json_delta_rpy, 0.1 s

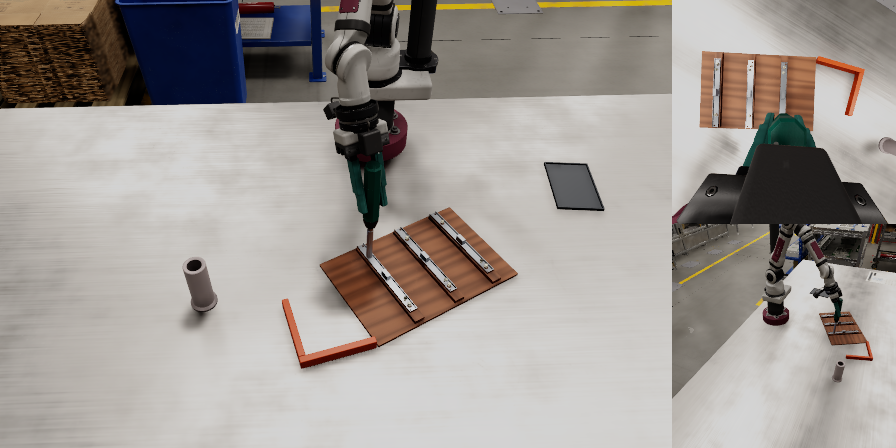R 382 -33 920, 34 16 -93, 43 -90 0, 28. Camera 1082 -115 1591, -70 2 -72, 3 100 0

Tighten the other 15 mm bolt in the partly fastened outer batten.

{"arm": {"grip": 0.00}}
